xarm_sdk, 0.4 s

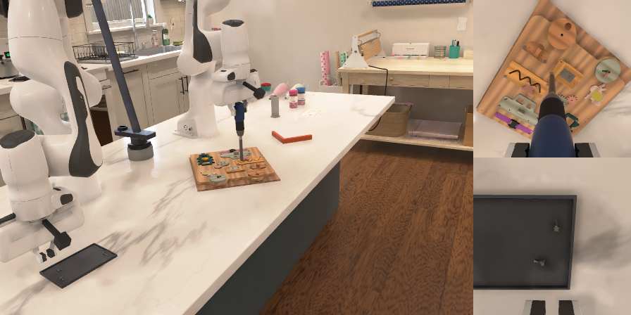R 346 -681 50, 0 0 -100, -13 -99 0, 10. L 460 19 223, 1 -1 -100, -21 -98 0, 34. Camera 1167 -1151 567, -50 80 -35, 86 51 -6
right.set_servo_cartesian([346.3, -680.6, 49.6, 179.9, 0.0, -7.3])
right.set_gripper_position(108)
left.set_servo_cartesian([459.5, 19.4, 223.3, 179.8, -0.8, -12.4])
left.set_gripper_position(367)

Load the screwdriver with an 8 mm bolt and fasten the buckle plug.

left.set_servo_cartesian([459.9, 18.9, 246.0, 179.9, -0.7, -12.3])
left.set_gripper_position(261)
